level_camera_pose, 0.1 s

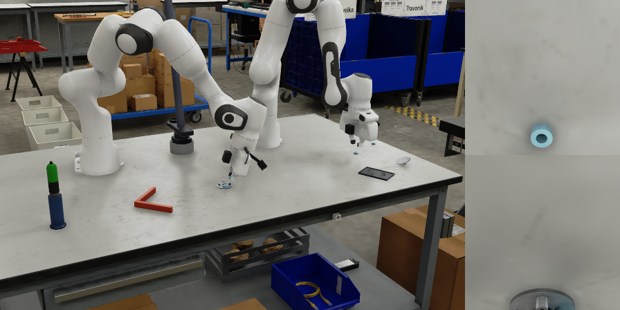R 6 711 1760, -30 95 -6, 18 -1 -98, 17. L 522 698 2108, 1 100 0, 45 0 -89, 32. Camera 749, 0 34 94, 100 -1 0
R501678690470595494518499402017 L630675777501600500545500411032

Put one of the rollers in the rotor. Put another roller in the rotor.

R502679690470595495518500402000 L630679777
